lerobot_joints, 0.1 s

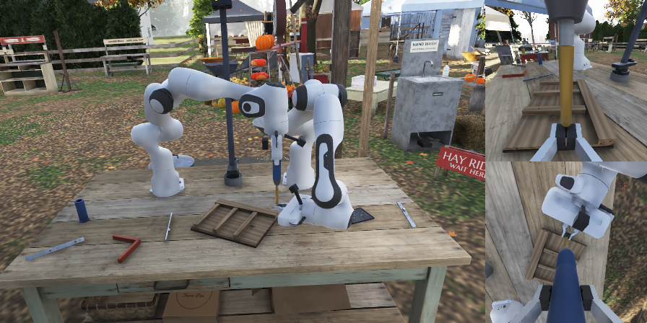R joints 22 34 40 78 -22 75 -22, 496 190 330, 0 0 -100, 100 -9 0, 32. L joints -6 40 3 113 57 100 23, 501 198 124, -50 -86 -5, -86 50 0, 2. Camera 1645 69 798, -93 -1 -38, 1 100 -5
{"right_j1.pos": 22.5, "right_j2.pos": 34.2, "right_j3.pos": 40.1, "right_j4.pos": 78.3, "right_j5.pos": -22.2, "right_j6.pos": 75.4, "right_j7.pos": -21.6, "right_grip.pos": 40, "left_j1.pos": -6.4, "left_j2.pos": 40.4, "left_j3.pos": 3.3, "left_j4.pos": 113.1, "left_j5.pos": 56.9, "left_j6.pos": 100.3, "left_j7.pos": 23.2, "left_grip.pos": 2}

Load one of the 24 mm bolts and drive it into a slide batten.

{"right_j1.pos": 22.5, "right_j2.pos": 34.2, "right_j3.pos": 40.2, "right_j4.pos": 78.2, "right_j5.pos": -22.2, "right_j6.pos": 75.5, "right_j7.pos": -21.6, "right_grip.pos": 0, "left_j1.pos": -6.4, "left_j2.pos": 40.4, "left_j3.pos": 3.3, "left_j4.pos": 113.1, "left_j5.pos": 56.9, "left_j6.pos": 100.3, "left_j7.pos": 23.2, "left_grip.pos": 20}
